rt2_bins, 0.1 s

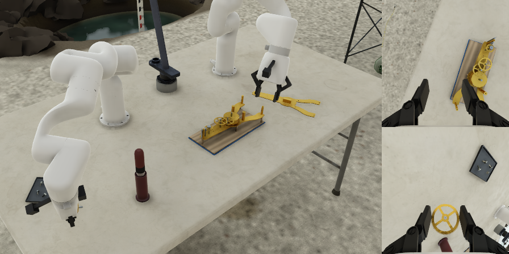R 467 -742 86, -43 15 -89, -85 26 46, 53. L 559 40 221, 15 -40 -90, -94 -35 0, 61. Camera 1324 -1012 1020, -60 53 -60, 65 76 2

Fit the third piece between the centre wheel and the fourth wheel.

0 128 128 129 128 128 128 129 128 128 128 128 128 128 80
